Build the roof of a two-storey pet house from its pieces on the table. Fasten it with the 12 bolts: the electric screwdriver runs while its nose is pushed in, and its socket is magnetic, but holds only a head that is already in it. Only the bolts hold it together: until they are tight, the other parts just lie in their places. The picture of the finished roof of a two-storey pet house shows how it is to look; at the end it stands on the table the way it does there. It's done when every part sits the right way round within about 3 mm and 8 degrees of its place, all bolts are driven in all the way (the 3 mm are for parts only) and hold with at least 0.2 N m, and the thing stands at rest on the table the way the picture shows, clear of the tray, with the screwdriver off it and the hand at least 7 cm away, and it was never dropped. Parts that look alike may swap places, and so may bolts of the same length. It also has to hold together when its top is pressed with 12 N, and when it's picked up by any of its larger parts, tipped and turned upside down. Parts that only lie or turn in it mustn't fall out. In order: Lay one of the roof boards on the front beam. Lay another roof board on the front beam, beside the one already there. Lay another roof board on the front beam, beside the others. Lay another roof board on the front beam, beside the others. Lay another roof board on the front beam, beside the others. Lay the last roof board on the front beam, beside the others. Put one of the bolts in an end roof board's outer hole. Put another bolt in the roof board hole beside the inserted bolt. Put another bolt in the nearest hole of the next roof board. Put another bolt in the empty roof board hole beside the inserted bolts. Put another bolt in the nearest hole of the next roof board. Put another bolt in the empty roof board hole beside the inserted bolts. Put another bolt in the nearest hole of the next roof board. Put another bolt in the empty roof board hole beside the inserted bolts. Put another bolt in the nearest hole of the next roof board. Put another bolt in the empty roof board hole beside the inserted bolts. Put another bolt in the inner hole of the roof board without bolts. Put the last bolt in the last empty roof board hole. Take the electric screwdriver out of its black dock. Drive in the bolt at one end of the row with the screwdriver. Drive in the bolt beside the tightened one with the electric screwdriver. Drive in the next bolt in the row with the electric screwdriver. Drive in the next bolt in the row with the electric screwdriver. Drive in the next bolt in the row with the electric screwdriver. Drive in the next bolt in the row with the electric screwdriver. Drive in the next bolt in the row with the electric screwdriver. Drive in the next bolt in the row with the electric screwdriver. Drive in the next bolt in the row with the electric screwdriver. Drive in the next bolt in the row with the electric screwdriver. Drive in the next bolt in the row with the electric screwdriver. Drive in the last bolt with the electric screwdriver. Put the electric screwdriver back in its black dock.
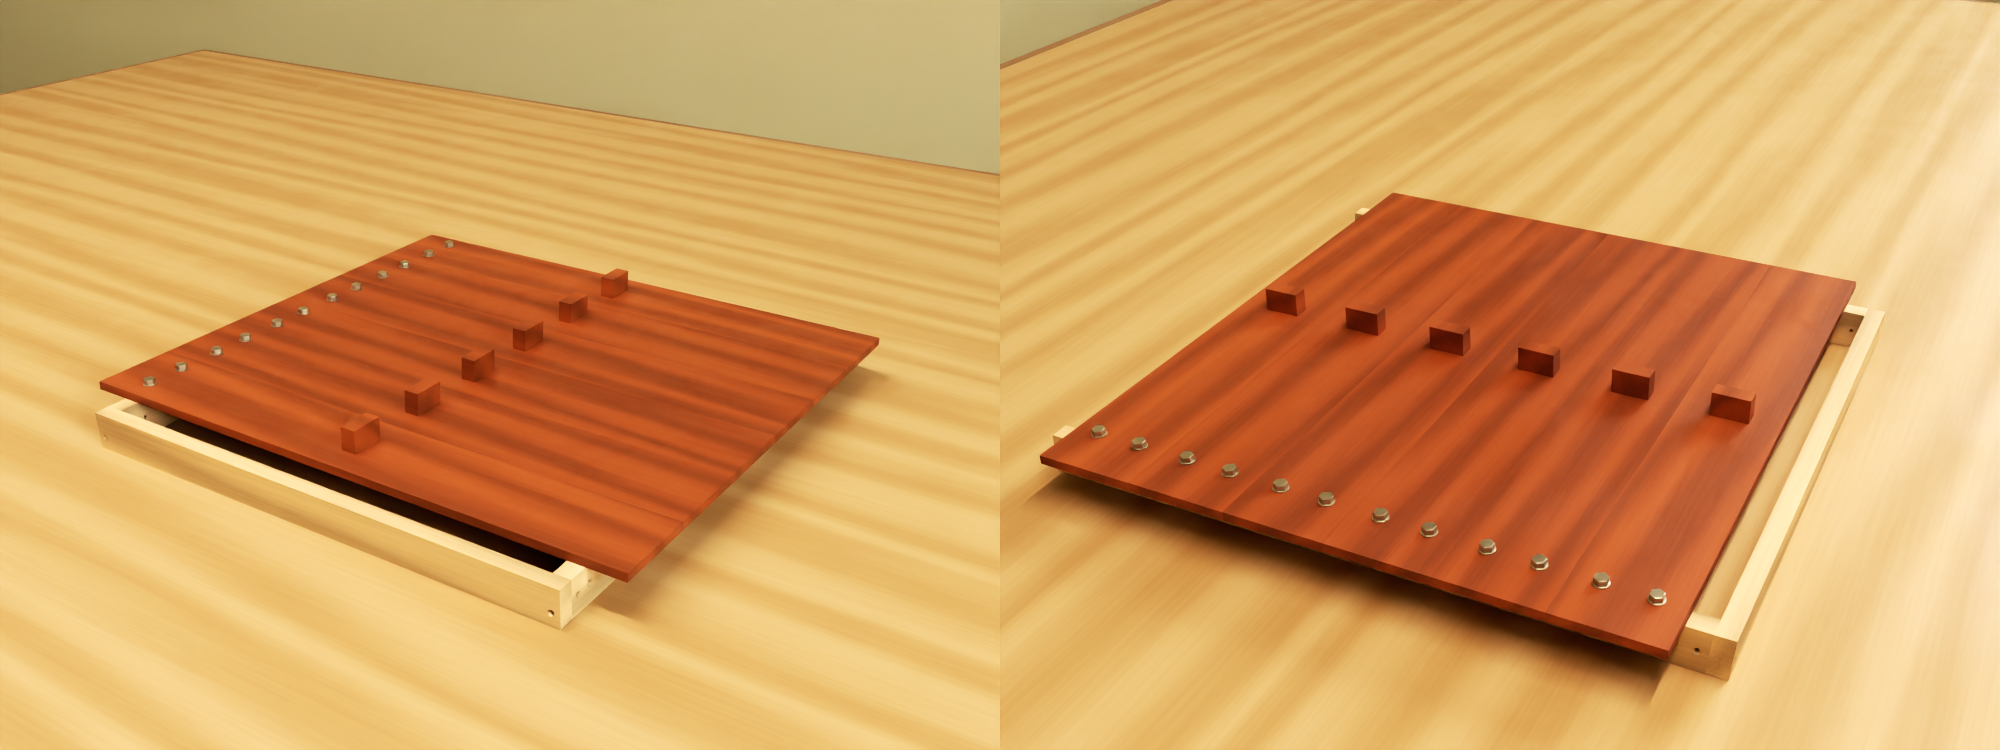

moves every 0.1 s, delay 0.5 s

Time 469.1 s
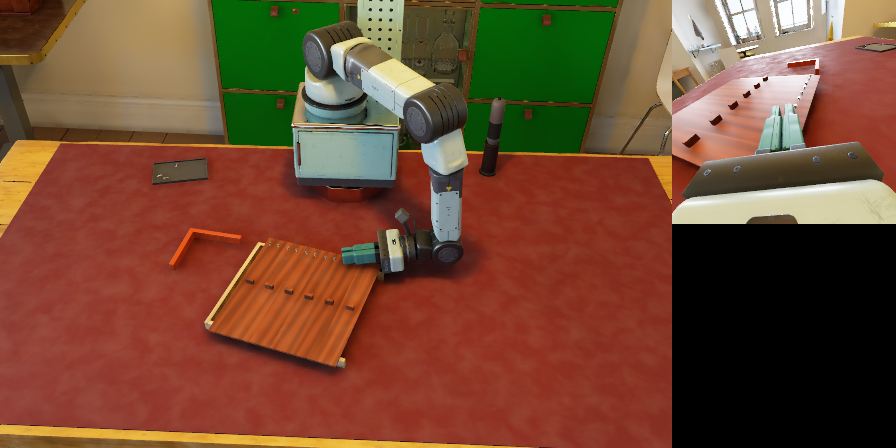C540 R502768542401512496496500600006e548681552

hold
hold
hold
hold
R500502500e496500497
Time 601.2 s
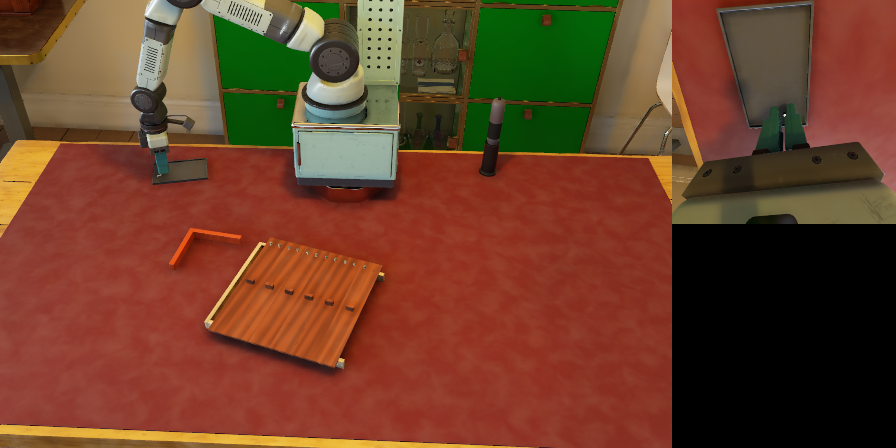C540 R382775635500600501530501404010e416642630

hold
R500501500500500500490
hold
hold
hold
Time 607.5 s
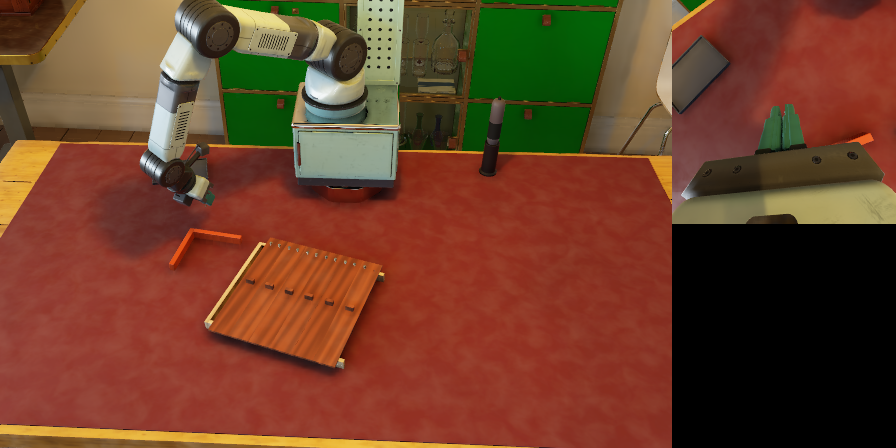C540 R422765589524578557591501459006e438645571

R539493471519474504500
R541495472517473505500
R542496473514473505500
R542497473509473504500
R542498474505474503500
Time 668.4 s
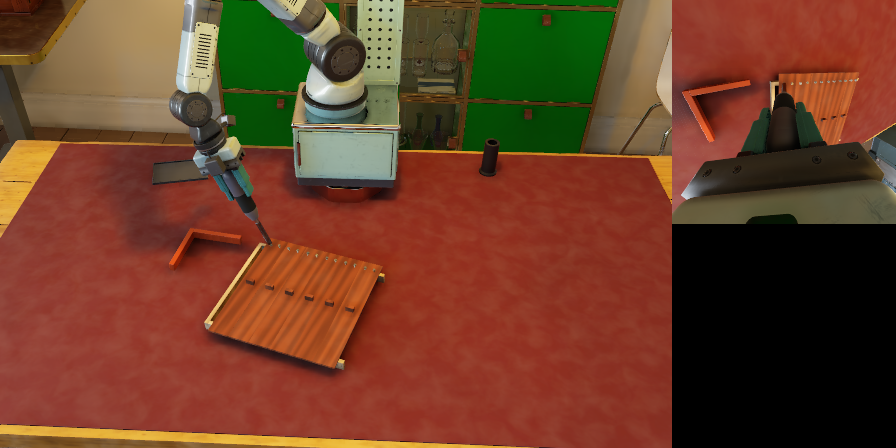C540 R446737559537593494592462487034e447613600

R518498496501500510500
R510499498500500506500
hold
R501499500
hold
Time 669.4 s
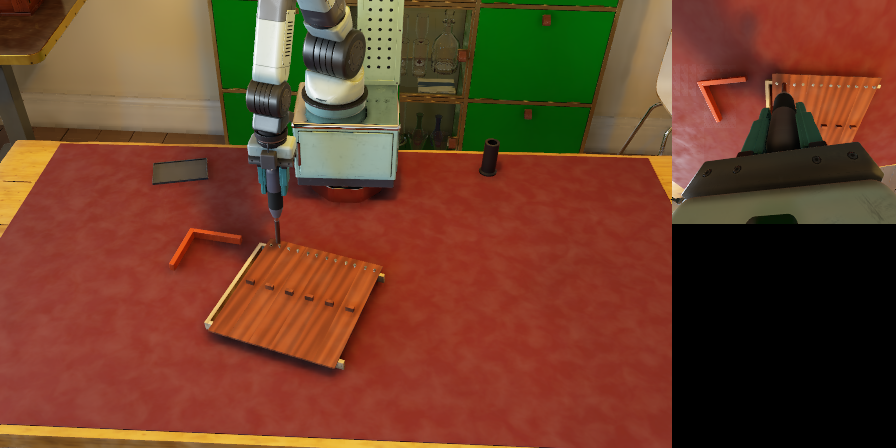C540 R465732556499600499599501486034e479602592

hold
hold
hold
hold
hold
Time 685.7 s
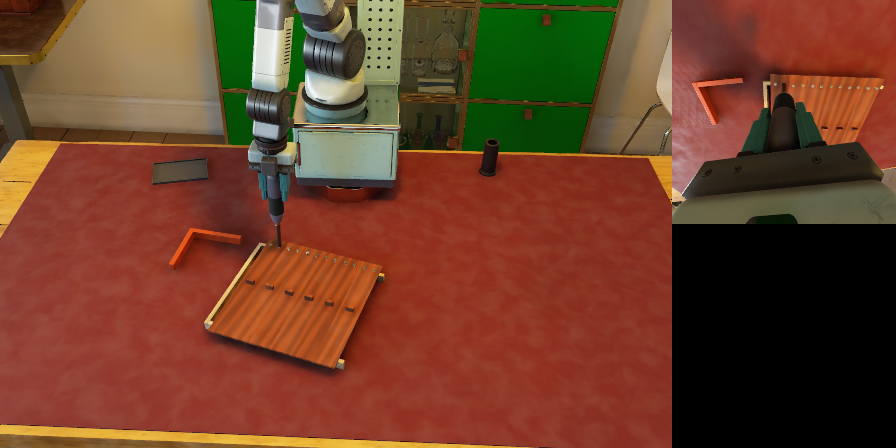C540 R465736556500600499599500486034e477604589

hold
R501503500
hold
R500503500
R500504500
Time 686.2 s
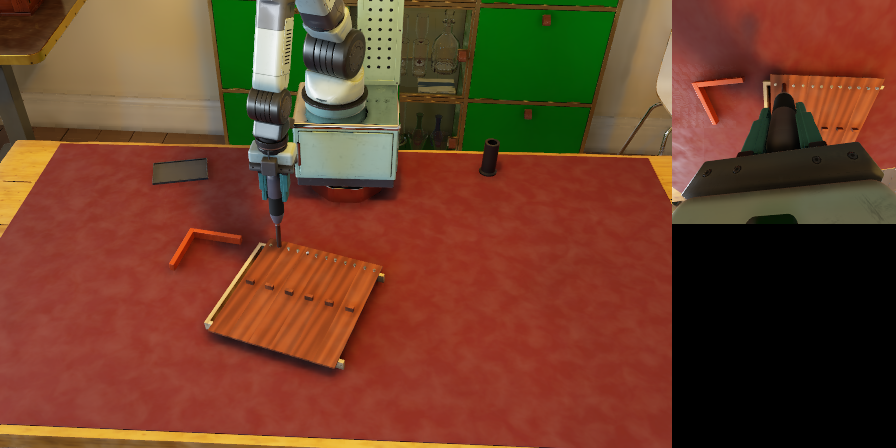C540 R465736556499600499599500486034e477604589

hold
hold
hold
hold
hold
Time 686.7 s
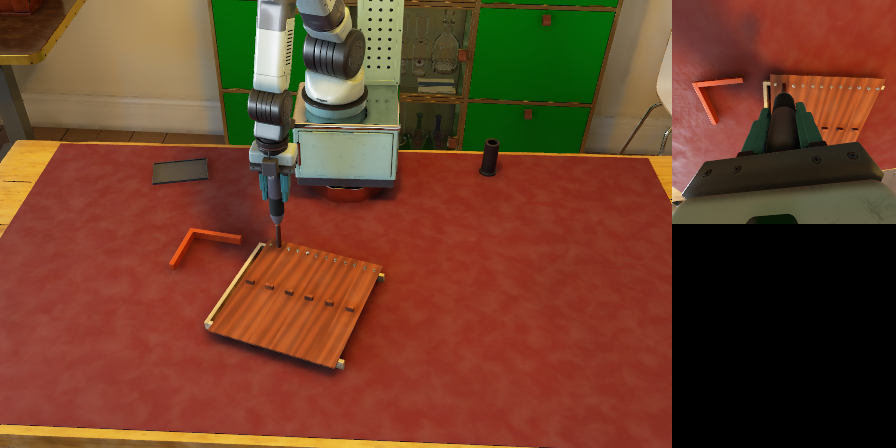C540 R465736556499600500599501486034e478604588

hold
R500503500
hold
R500503500
hold
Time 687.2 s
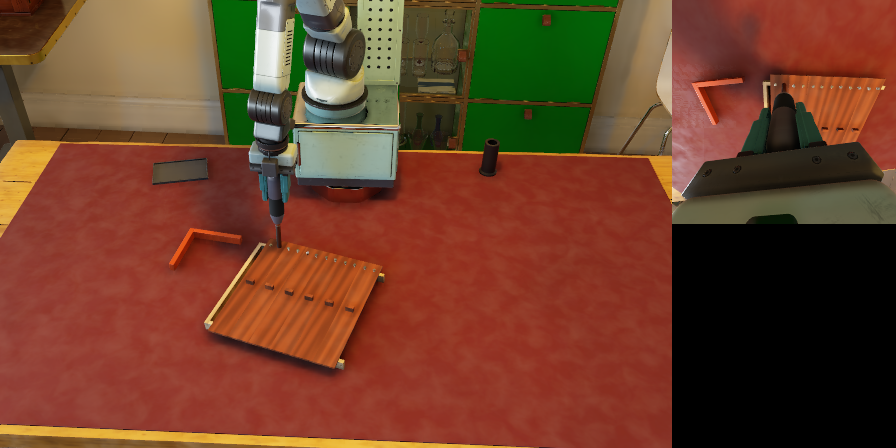C540 R465737556499600500599501486034e478604588

R499503500
R500504500
hold
hold
hold
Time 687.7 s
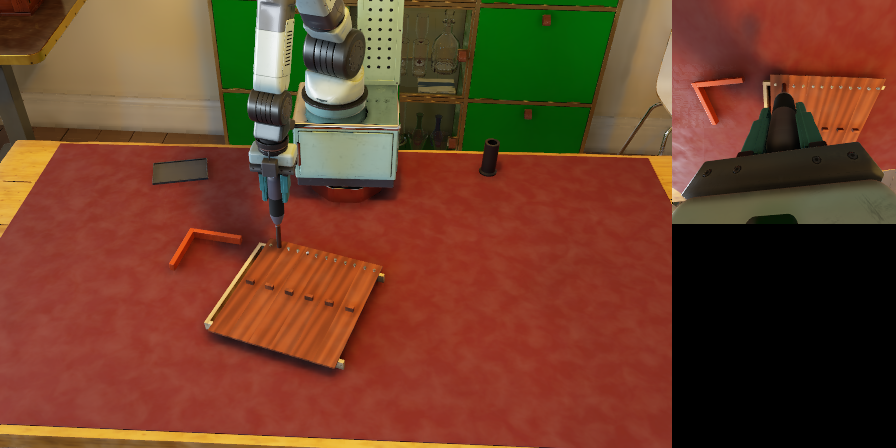C540 R465737556499600500599501486034e478604588

hold
hold
hold
hold
hold
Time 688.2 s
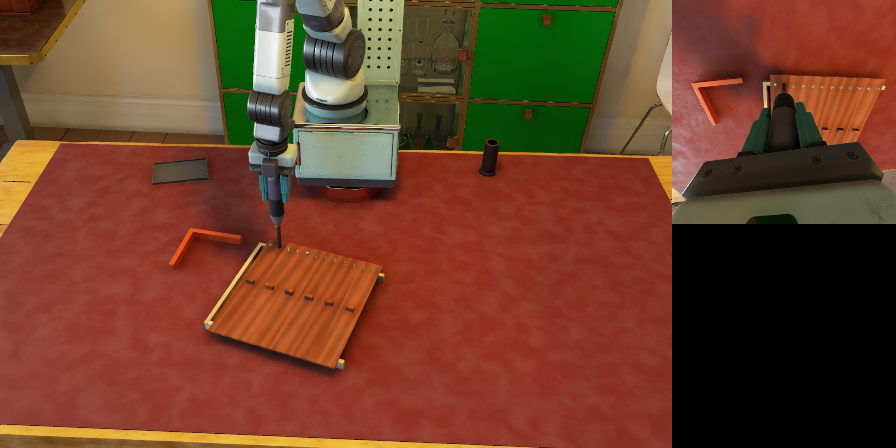C540 R465737556499600500599501486034e478604588

hold
hold
hold
hold
hold
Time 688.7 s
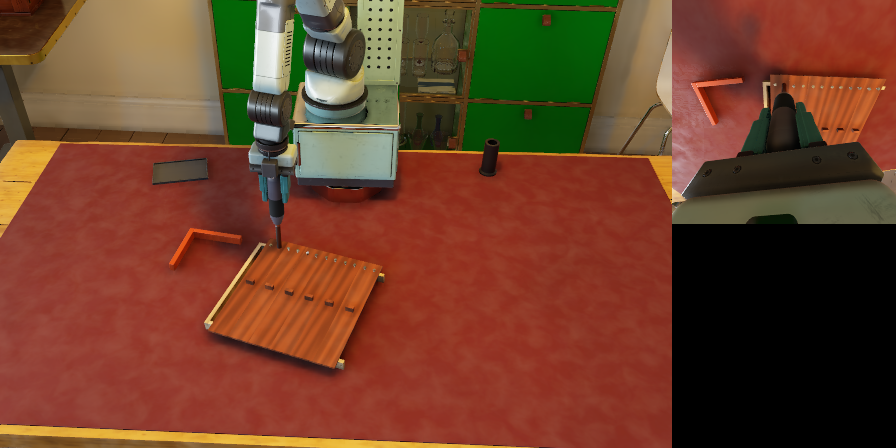C540 R465737555499600500599501486034e477604588

hold
hold
hold
hold
hold
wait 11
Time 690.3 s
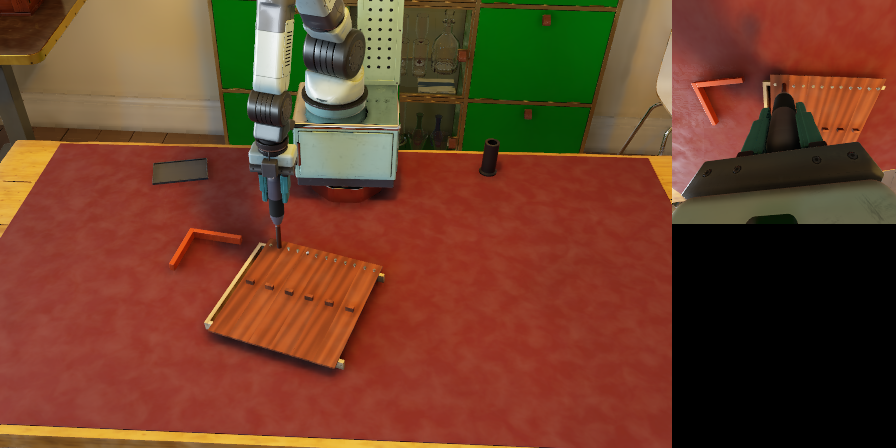C540 R465737555499600500599501486034e477604588

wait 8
R499503501
R496501501500500497500
R492499500499500494500
R487499500499500490500
R483501501498500487500
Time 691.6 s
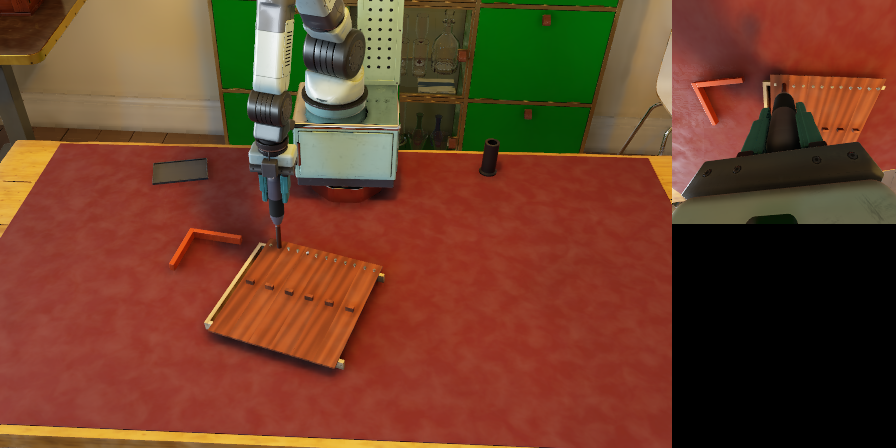C540 R465737555499600500599501486034e477604588

R481503501497500486500
R481504501497500486500
R481505501497500487500
R483505501497501489500
R487503501498501492500
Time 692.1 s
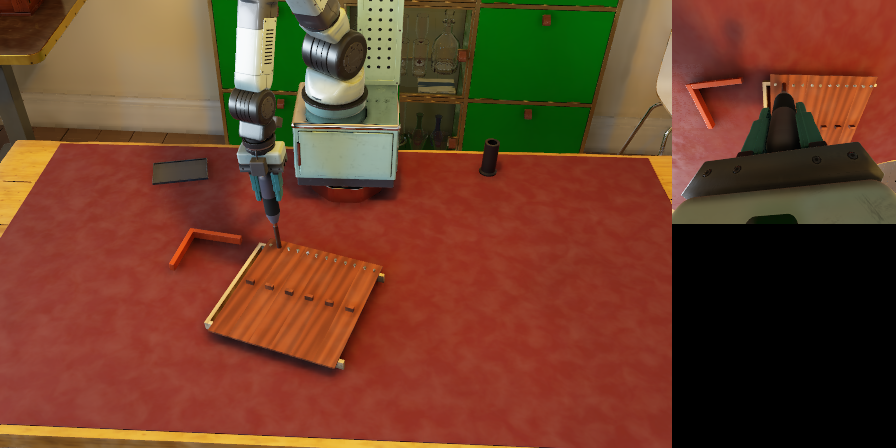C540 R461736556511599499598489486034e469605591

R492500501498501496500
R498495500499500501500
R504491499500500504500
R514490499501500509500
R522490498502500513500
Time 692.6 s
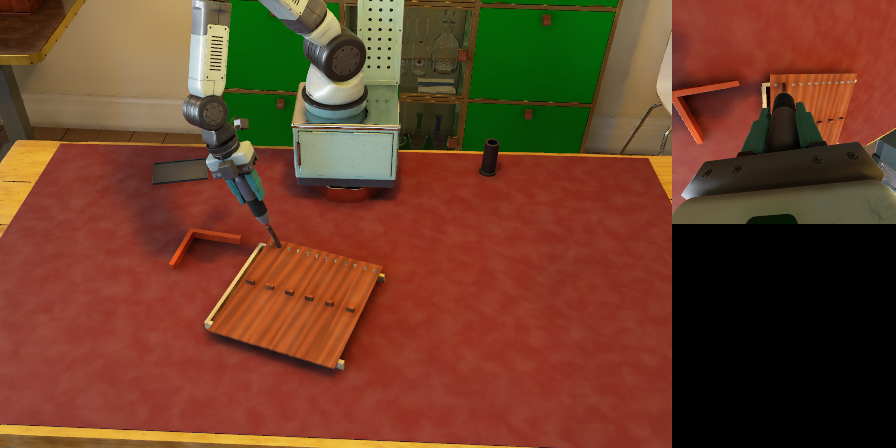C540 R452738557537593495592463487034e448613598

R529491496503500515500
R531493495503500516500
R529495495502500515500
R525497494502500514500
R517498495501500509500
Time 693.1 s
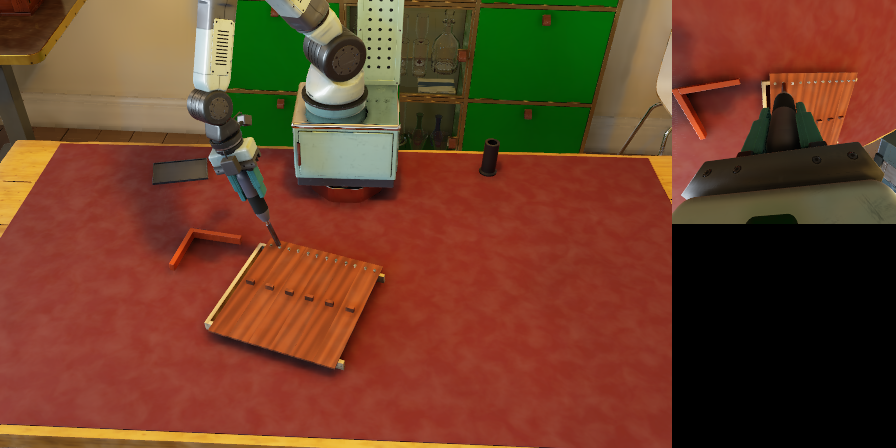C540 R454735557529596495595471487034e451611599

R511499497501500505500
R504499499500500502500
hold
hold
hold
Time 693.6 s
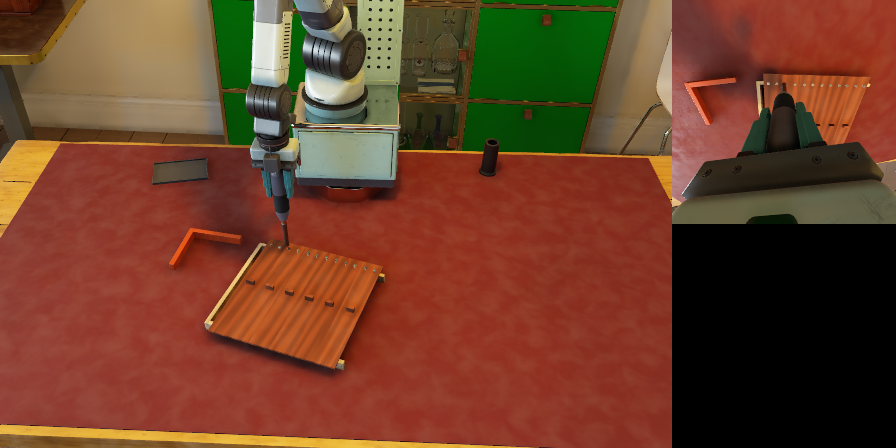C540 R469733554502600499599497486034e476603592

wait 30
R500500499
R501502499
R501504499
R500505500
R500504500
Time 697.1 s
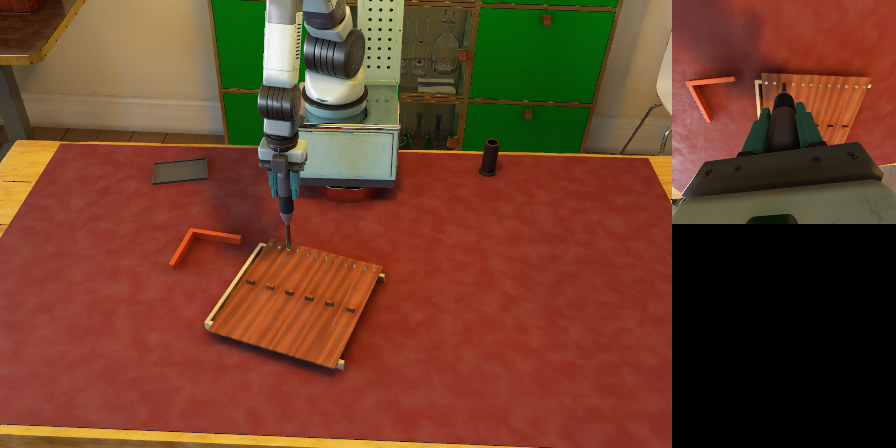C540 R471733554500600499599500486034e481602591

R501505500
R501505500
R500505500
hold
R500505501
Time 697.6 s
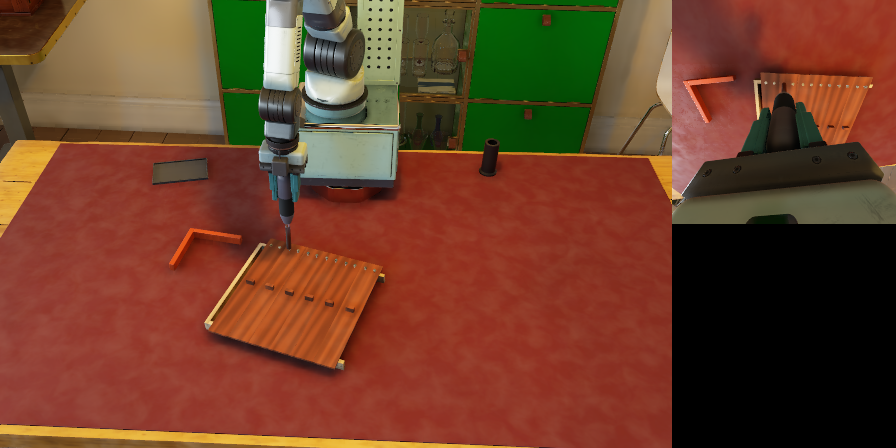C540 R471735553500600499599500486034e480603589

hold
R500499500
hold
hold
hold
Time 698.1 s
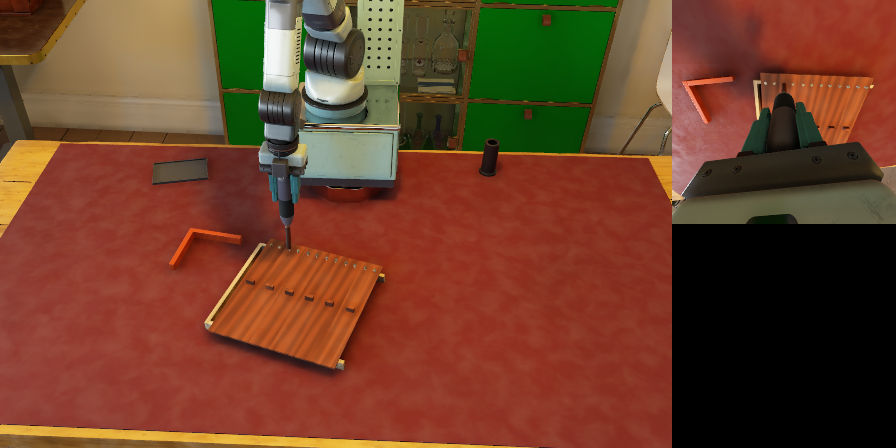C540 R471735553500600499599500486034e480603588

hold
hold
hold
hold
hold
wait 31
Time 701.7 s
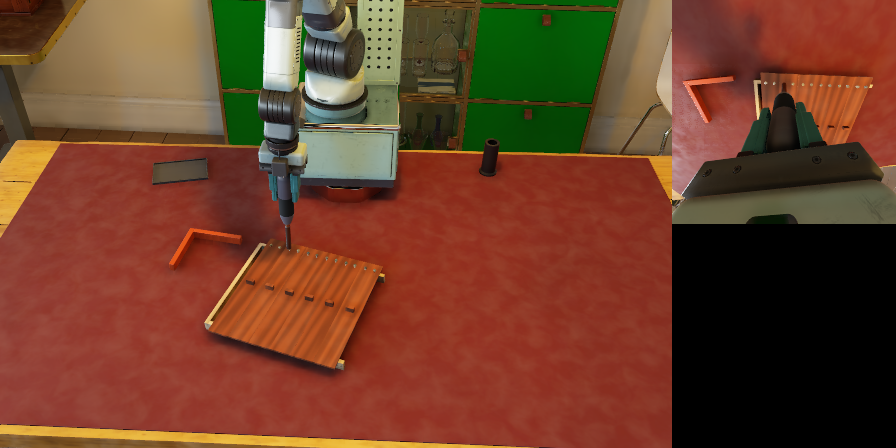C540 R471734553500600499599500486034e480603589

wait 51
R501502501
hold
hold
R500501501501500500500
hold
hold
hold
hold
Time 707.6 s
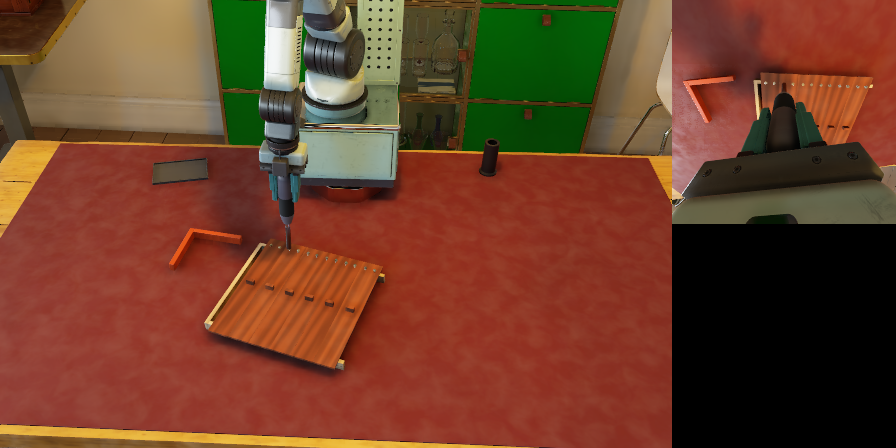C540 R471734553499600499599500486034e480603589

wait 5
R501503501
hold
R500504501
R500504501
hold
R501504501
hold
hold
R500503501
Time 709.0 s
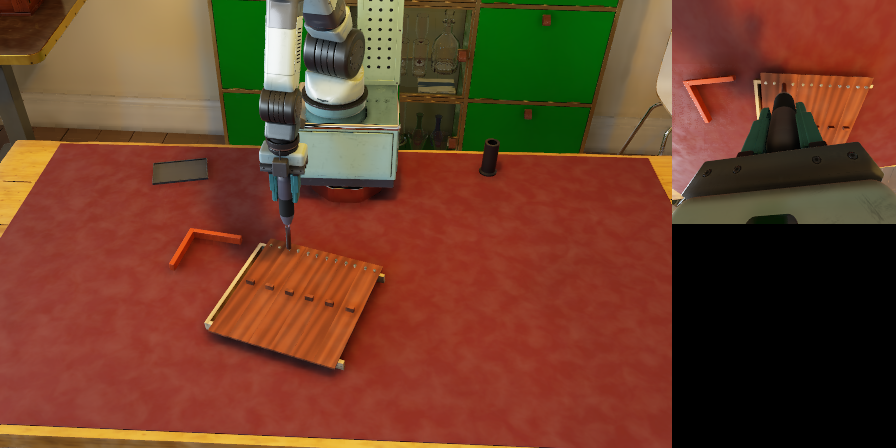C540 R471735553499600499599500486034e480603589

hold
hold
hold
hold
hold
hold
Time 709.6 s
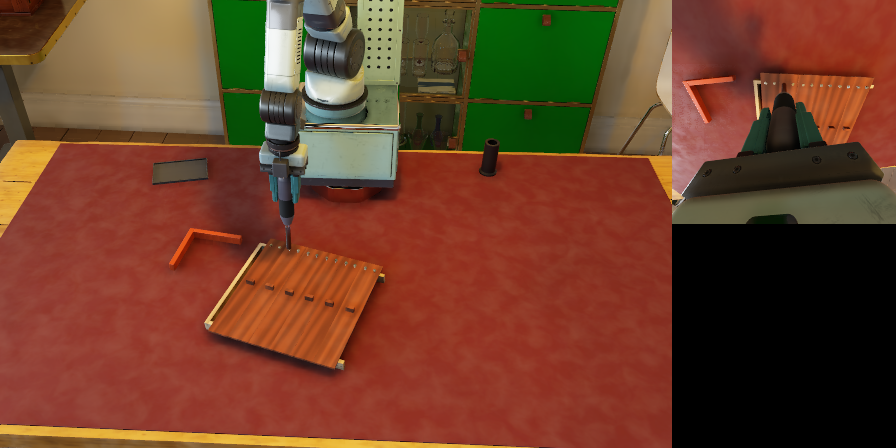C540 R471735553499600499599501486034e480603588

hold
hold
hold
hold
hold
hold
R501504501
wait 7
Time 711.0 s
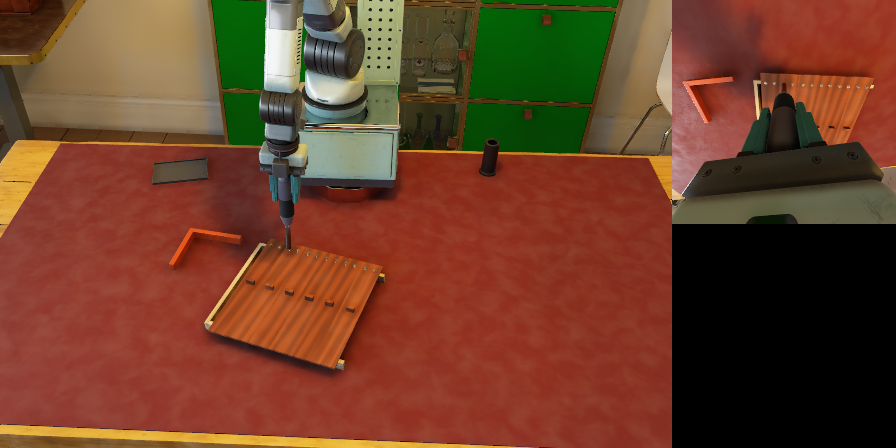C540 R471735553499600499599501486034e480603588

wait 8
R500504501
hold
R500503501500500500500
hold
hold
hold
hold
hold
hold
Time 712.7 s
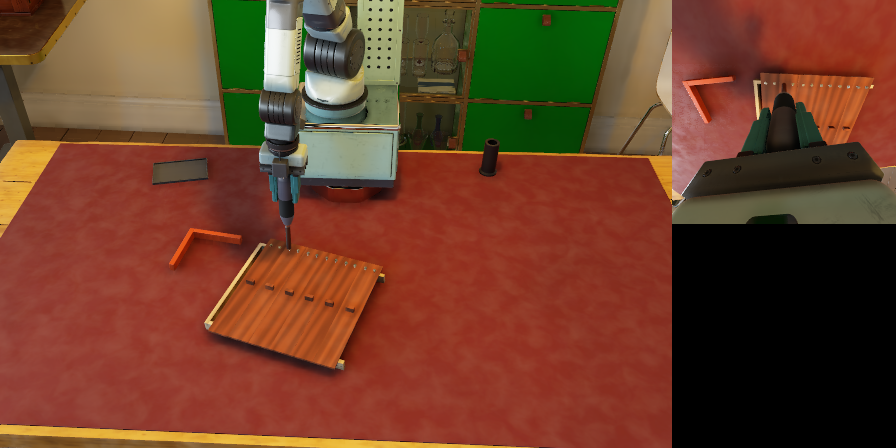C540 R471735553499600499599500486034e480603588

hold
hold
hold
hold
hold
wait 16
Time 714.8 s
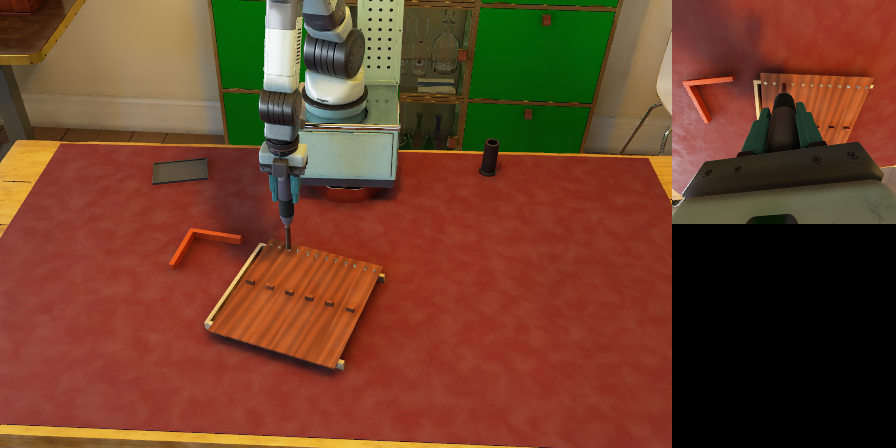C540 R471735553499600499599500486034e480603588

hold
hold
hold
hold
hold
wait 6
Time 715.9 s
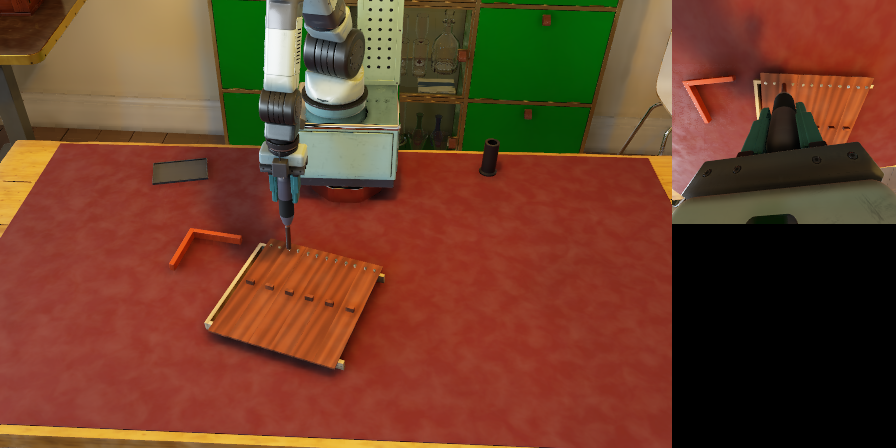C540 R471735553499600499599500486034e480603588

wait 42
R501501501
R501499501
R500498501
R500498501
R500497501
R501495500
R500494499
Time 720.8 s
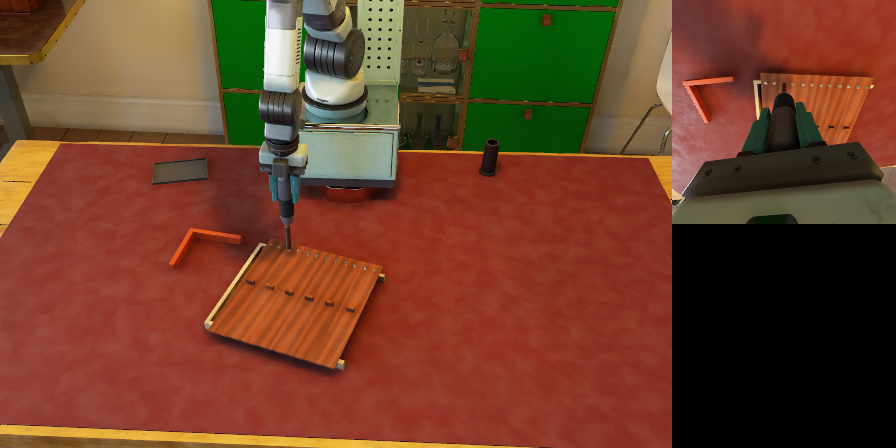C540 R471735553499600499599501486034e480603588

R500495499
hold
hold
hold
hold
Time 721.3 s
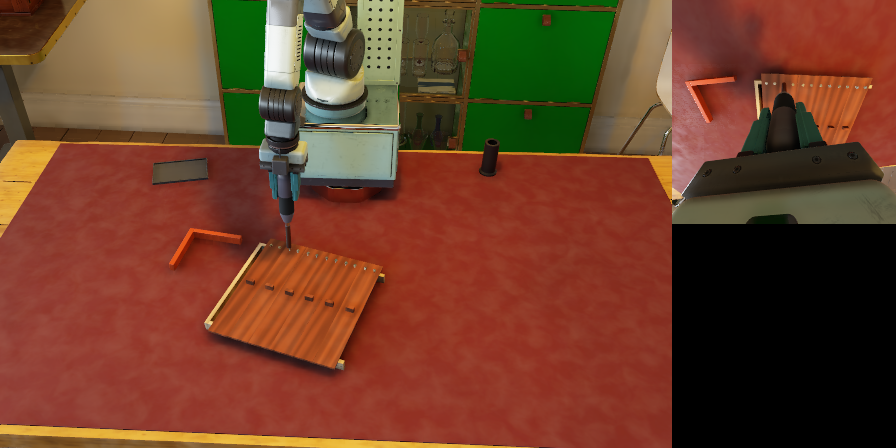C540 R471733553499600500599501486034e481602590

hold
hold
hold
hold
hold
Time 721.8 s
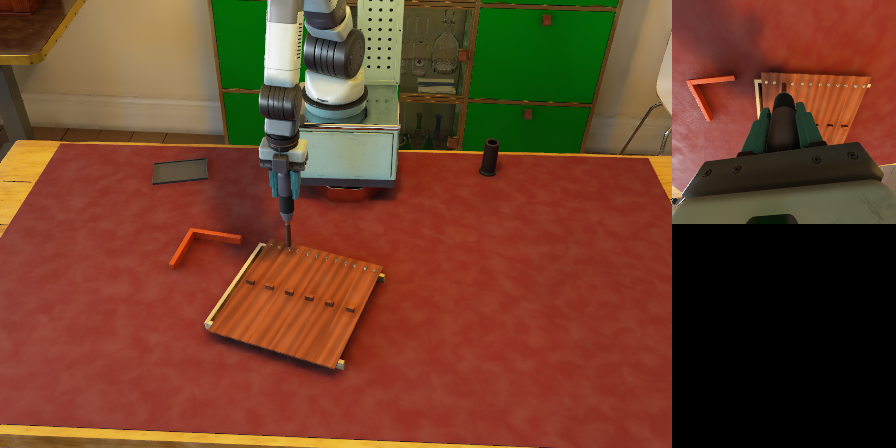C540 R471732553499600499599501486034e481602591

hold
hold
hold
hold
hold
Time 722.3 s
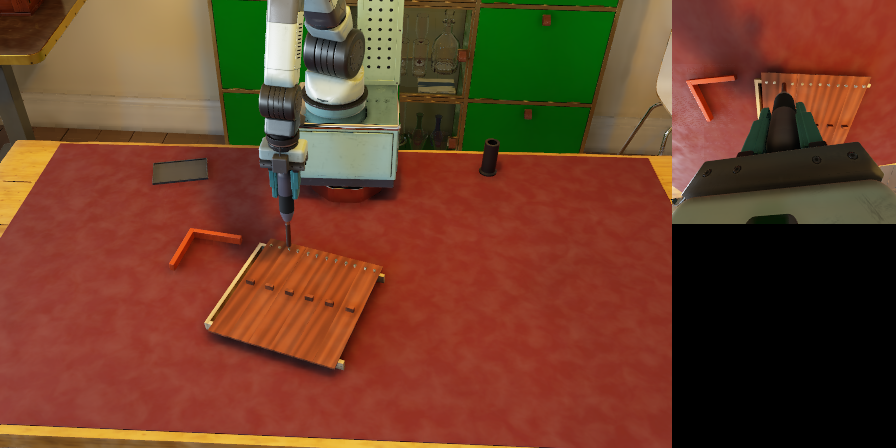C540 R471732553499600499599501486034e481602591

hold
hold
hold
hold
hold
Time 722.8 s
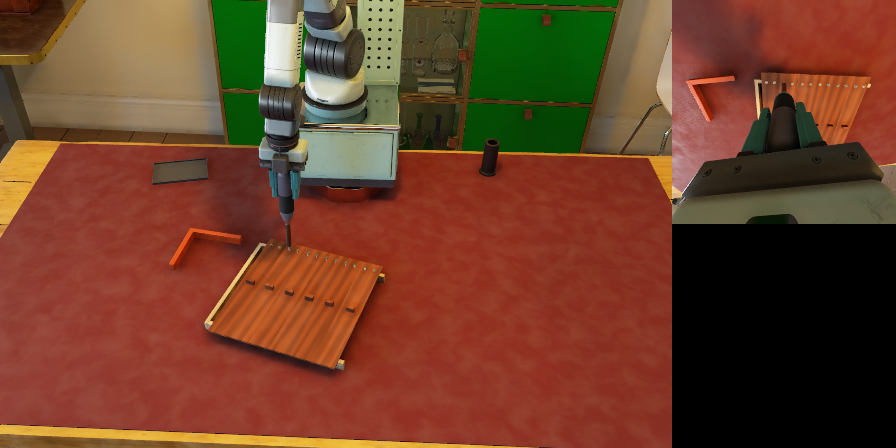C540 R471732553499600499599501486034e481602591

hold
hold
hold
hold
hold
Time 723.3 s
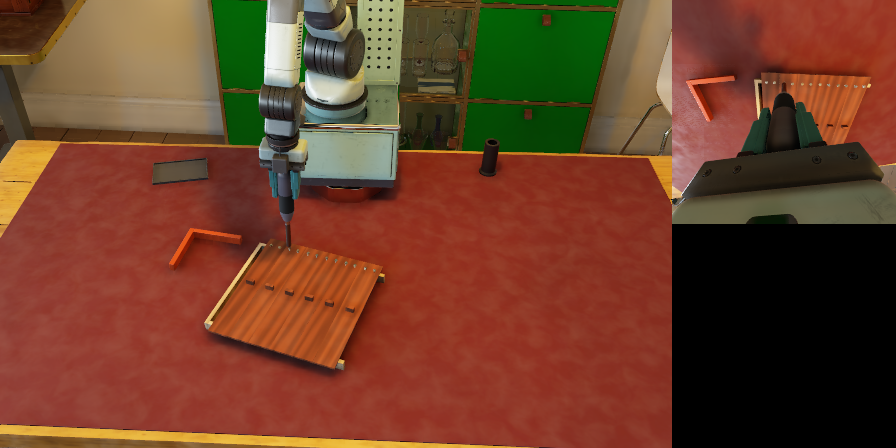C540 R471732553499600499599501486034e481602591

hold
hold
hold
hold
hold
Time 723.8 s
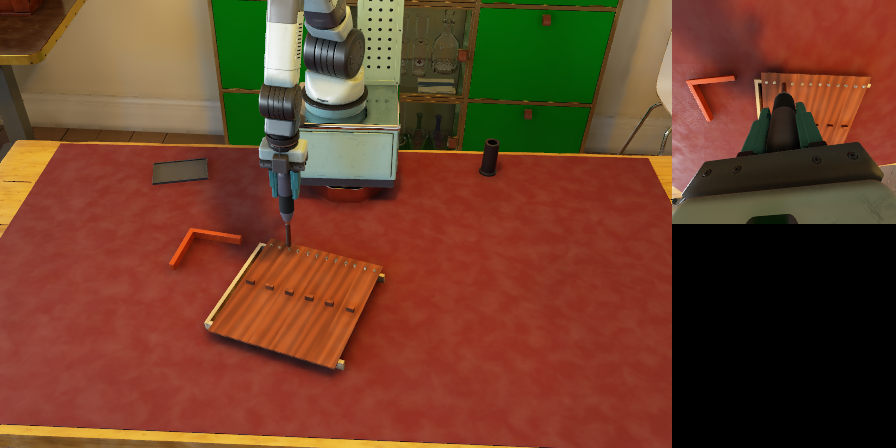C540 R471732553499600499599501486034e481602591

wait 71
R500501500
R500504500
R500505501
R499504501
R499504500
R499505500
R499505499
R499505500
hold
R500503500
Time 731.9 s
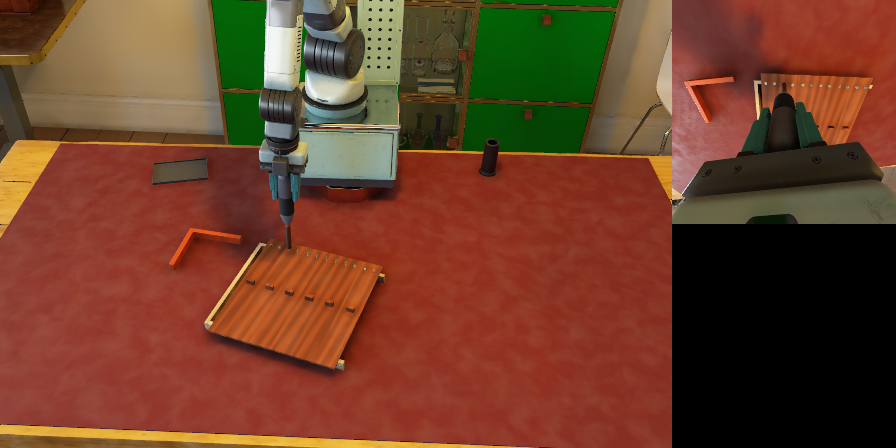C540 R471734553500600499599500486034e480603589

hold
R500503500
hold
R500503500
hold
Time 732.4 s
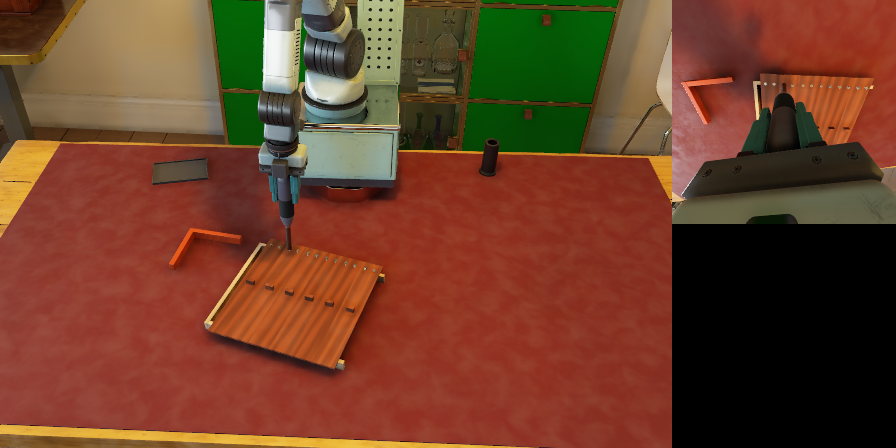C540 R471736553500600500599500486034e480604588

R500503500
R500504500
hold
hold
R499503501
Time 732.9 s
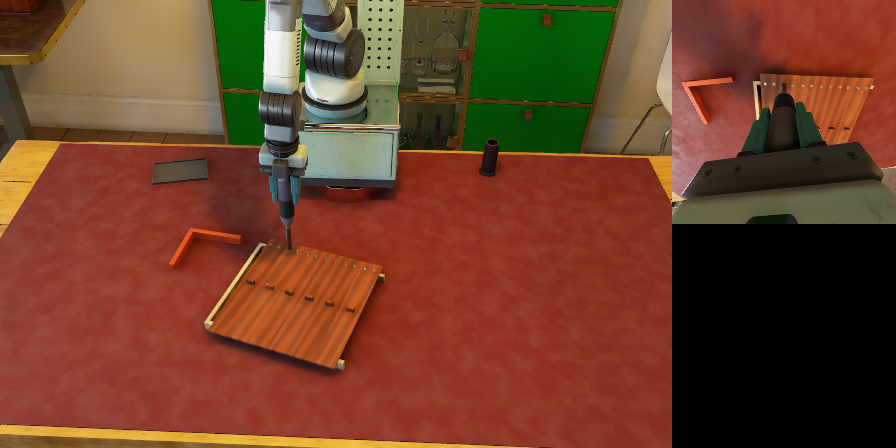C540 R471736553500600500599500486034e480604588

hold
R500503501
hold
R500503500
hold
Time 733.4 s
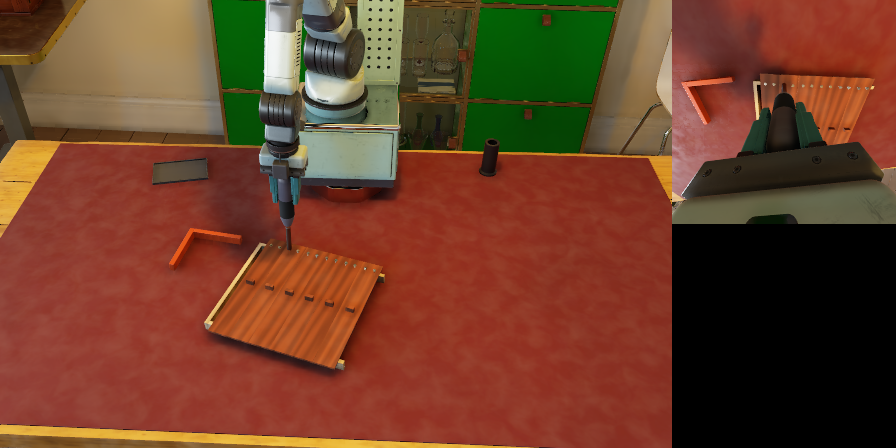C540 R471736553500600500599500486034e480604587

hold
hold
R500504500
hold
R500504501
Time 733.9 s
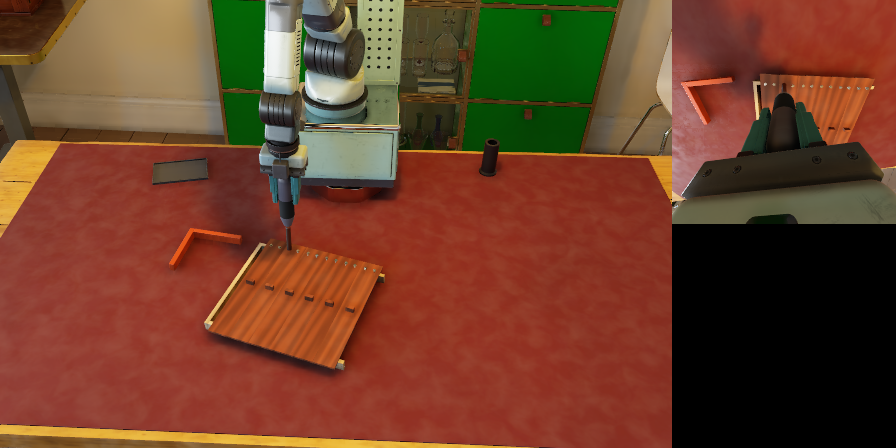C540 R471736553500600499599500486034e480604587

hold
hold
hold
R499504500
hold
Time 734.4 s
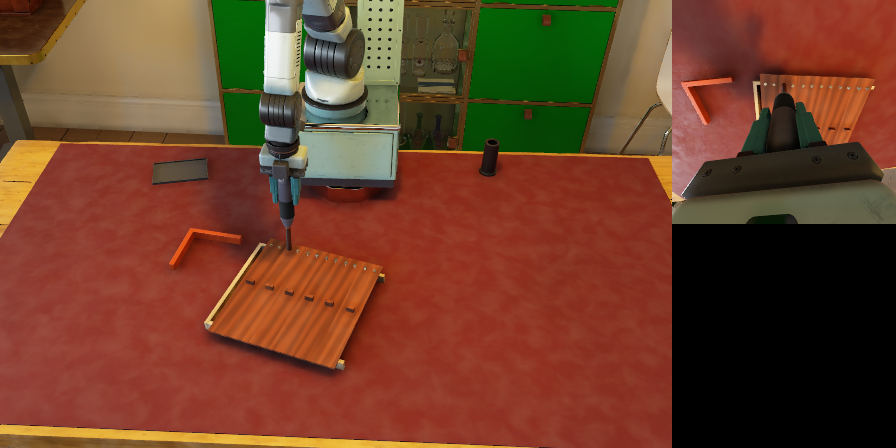C540 R471736553500600500599500486034e480604587

R500504500
hold
hold
hold
hold
